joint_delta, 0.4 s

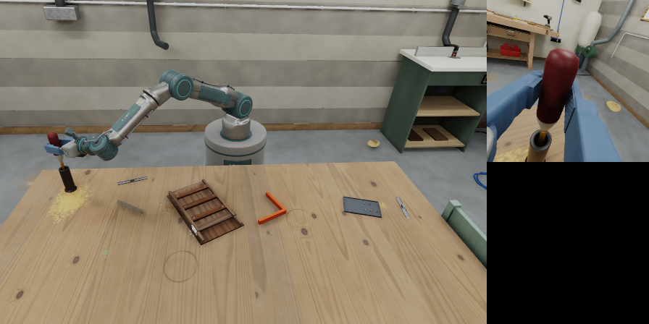R joints 49 56 64 -92 67 -61, 382 -749 979, -46 -87 -16, -88 47 -1, 32. Torso joints 55. Base. Camera 1534 -146 1654, -82 10 -56, 10 99 3

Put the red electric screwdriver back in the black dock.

R500503504497499508490
